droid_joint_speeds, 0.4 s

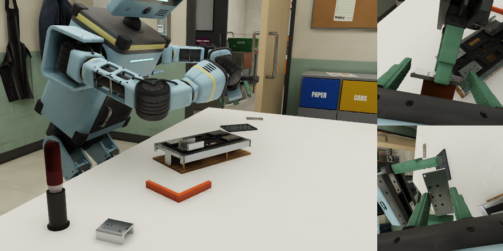R joints 102 15 -70 89 -80 55 33, 503 128 191, -9 82 -56, 44 -47 -76, 36. L joints 116 63 -91 127 -105 33 -10, 505 131 188, 45 -69 -57, -89 -32 -32, 100. Torso joints 366. Base. Camera 851 -1163 422, -37 89 -25, 92 39 2

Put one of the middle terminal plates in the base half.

[0.00, 0.01, 0.00, 0.02, 0.00, 0.00, 0.01, 1.00, 0.02, 0.06, 0.02, 0.04, 0.06, 0.02, -0.04, 0.09, 0.000, 0.000, 0.000, 0.000]
